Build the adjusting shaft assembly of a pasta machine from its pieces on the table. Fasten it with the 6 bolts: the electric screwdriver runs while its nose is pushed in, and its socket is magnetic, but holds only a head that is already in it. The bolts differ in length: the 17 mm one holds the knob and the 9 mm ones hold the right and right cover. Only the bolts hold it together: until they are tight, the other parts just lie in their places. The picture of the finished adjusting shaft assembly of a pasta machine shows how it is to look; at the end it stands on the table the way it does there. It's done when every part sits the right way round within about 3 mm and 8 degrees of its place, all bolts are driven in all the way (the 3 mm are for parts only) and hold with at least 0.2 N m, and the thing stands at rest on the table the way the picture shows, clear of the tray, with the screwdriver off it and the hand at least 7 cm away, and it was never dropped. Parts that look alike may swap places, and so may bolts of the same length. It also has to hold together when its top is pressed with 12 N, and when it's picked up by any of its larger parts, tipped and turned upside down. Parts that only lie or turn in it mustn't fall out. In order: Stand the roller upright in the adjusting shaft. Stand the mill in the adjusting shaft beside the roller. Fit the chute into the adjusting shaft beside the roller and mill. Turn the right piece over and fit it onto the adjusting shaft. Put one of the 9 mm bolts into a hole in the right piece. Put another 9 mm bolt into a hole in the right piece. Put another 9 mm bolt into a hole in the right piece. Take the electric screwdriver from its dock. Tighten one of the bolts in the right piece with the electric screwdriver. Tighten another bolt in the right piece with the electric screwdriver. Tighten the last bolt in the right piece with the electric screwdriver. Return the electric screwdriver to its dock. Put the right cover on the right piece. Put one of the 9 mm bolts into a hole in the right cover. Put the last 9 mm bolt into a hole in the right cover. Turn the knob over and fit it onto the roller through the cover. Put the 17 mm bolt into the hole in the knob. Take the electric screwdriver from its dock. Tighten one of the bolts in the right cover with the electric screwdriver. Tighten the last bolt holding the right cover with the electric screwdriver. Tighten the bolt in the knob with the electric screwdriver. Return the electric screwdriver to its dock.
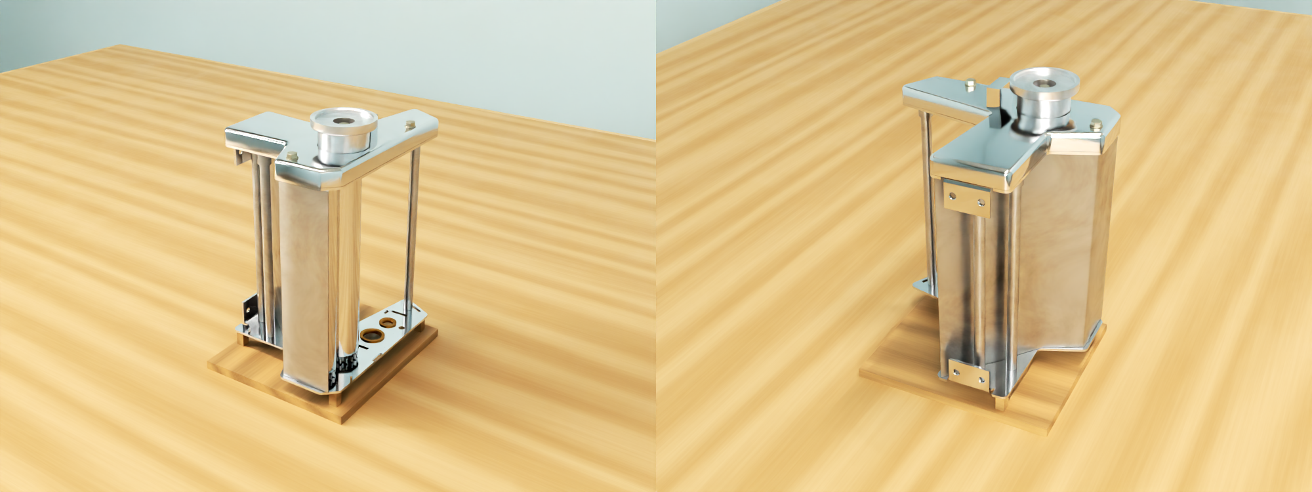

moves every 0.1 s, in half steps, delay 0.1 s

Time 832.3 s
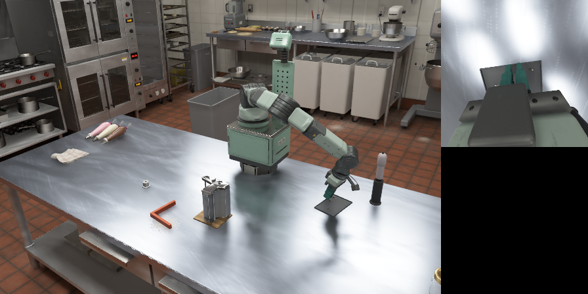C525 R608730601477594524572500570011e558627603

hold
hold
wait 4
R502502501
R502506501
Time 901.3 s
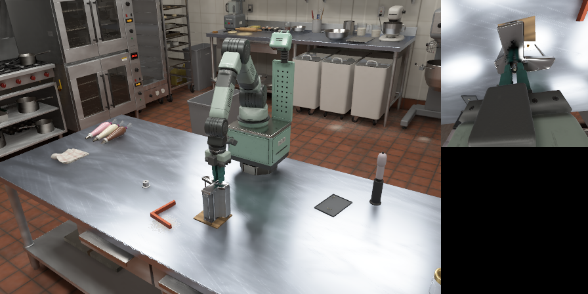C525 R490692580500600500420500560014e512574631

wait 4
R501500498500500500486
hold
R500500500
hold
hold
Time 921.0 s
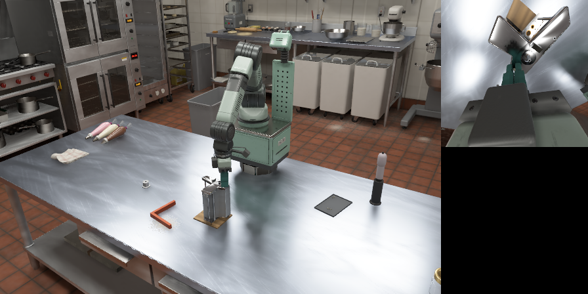C525 R496694573500600499495501600006e524578624

R500504500500554500500
R500504500500554500500
R500504500500556500500
R500504500500556500500
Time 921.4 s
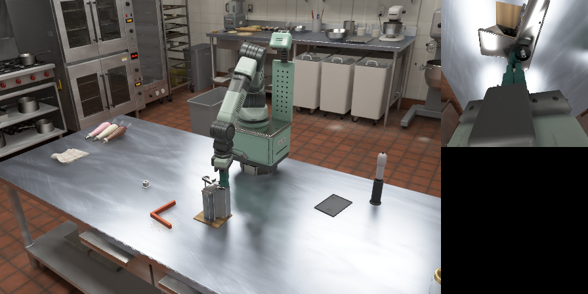C525 R496694573500600500535500594006e528579623

R500504500502554501500
R500504500502556501500
R500504500500556500500
R500504500500554500500
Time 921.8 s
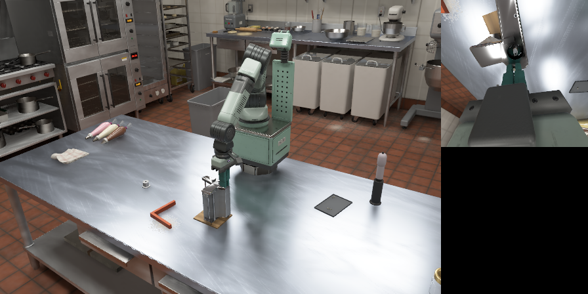C525 R496694573500600500570500572006e532580621

R500504500500554500500
R500504500499554502500
R500504500499556502500
R500504500500556500500
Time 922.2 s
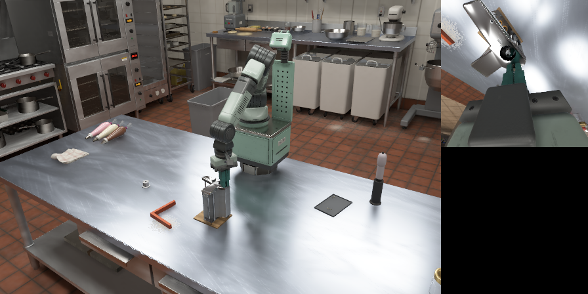C525 R496694573500600500592500539006e536582620

R500504500500556500500
R500504500500554500500
R500504500500554500500
R500504500502554501500
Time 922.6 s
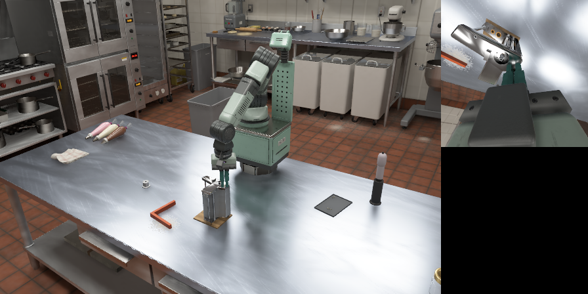C525 R496694573500600500600500498006e539583619

R500504500502554501500
R499504502500554500500
R499504502499548502500
R499504502500540500500
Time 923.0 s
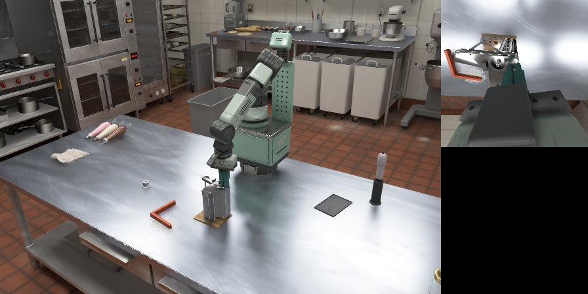C525 R496694573500600500591500459006e543586618

R499504502502530501500
R499504502502520501500
R500502500500510500500
R499502502500504500500
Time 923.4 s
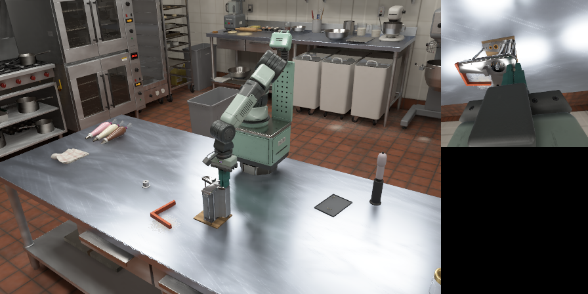C525 R496694573500600500582500443006e545587617

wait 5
R500500500
R500498500
hold
R497496501
R500500500
hold
hold
hold
hold
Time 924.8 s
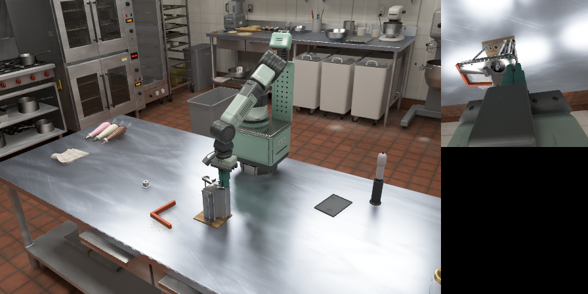C525 R496694573500600500581500442006e546587617

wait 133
R500500500500500500514
R499500502500500500504
hold
R498496499
R501490498
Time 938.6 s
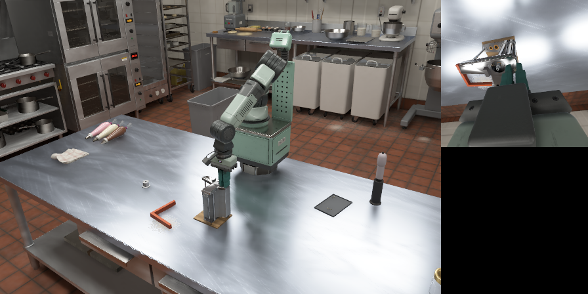C525 R496694573500600500581500442010e545587617

R506484501498498499500
R516478504497494498507
R533480507494488499500
R550488510489482499500
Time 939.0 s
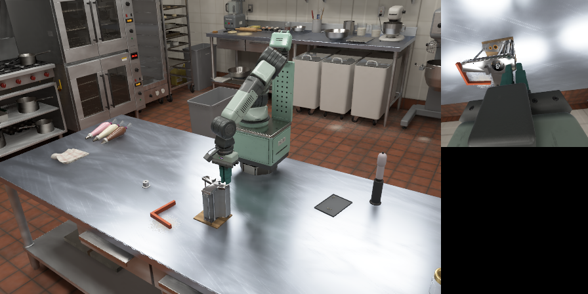C525 R498690574501600498583498444014e546584619

R569504516484478496500
R585516521481474494500
R595524522480472495500
R599526524481474496500
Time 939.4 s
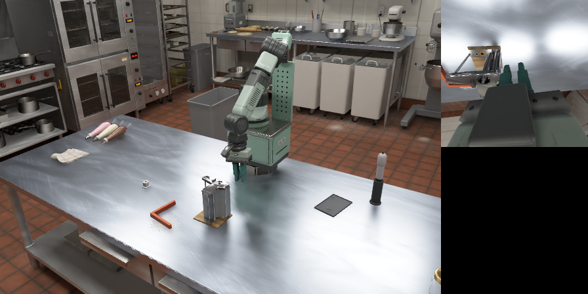C525 R515691577505599486591490461017e548575627

R601528525483476497500
R600528523485478498500
R596526518487482499500
R595524515489484499500e496500500
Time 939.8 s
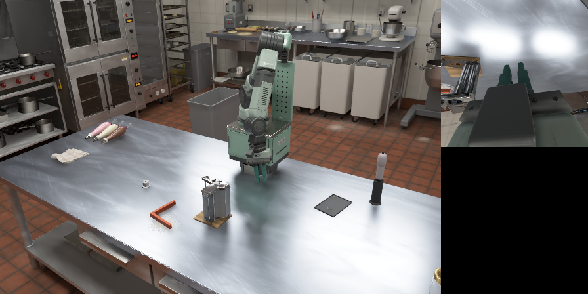C525 R537698583510596475597485479017e547570633

R592524516493484500500
R596528518494484503500
R600530523495486504500
R598526526500488504500
